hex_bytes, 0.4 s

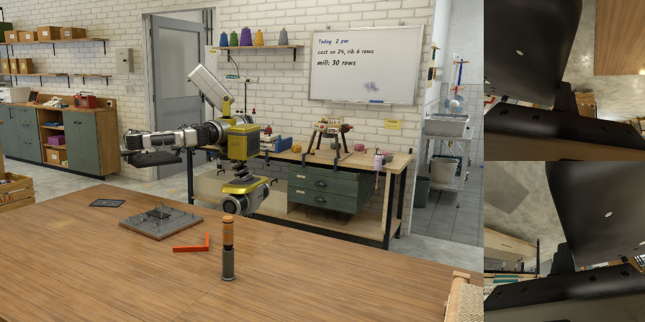R -395 522 2289, -33 81 48, -84 -2 -54, 0. L -638 521 2135, -29 81 51, -85 2 -52, 0. Base. Camera 666, 0 24 97, 100 0 0

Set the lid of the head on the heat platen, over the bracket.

7F27C080A8237F7815FFF7D47BF825805800807FF17CF80079F
